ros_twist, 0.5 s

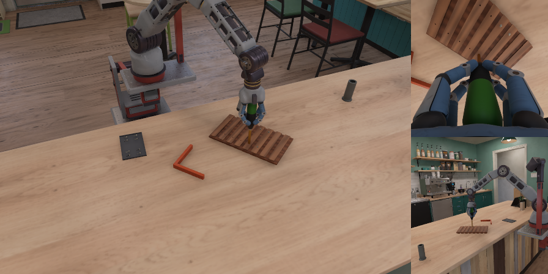R 896 252 147, 4 4 -100, 29 96 5, 6, tips 20 -10 145, 18 13 146, -18 12 145, -18 -11 145. Base. Camera 1757 -284 928, -70 28 -66, 38 93 0

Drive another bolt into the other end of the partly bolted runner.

twist: {linear: {x: 0.000, y: -0.001, z: 0.000}, angular: {x: 0.00, y: 0.00, z: 0.00}}
gripper: {position: 0.000}
thumb: {thumb_x: 0.000, thumb_y: 0.000, thumb_z: 0.000}
index: {index_x: 0.000, index_y: 0.000, index_z: 0.000}
middle: {middle_x: 0.000, middle_y: 0.000, middle_z: 0.000}
ring: {ring_x: 0.000, ring_y: 0.000, ring_z: 0.000}
cmd_vel: {linear: {x: 0.000, y: 0.000}, angular: {z: 0.000}}
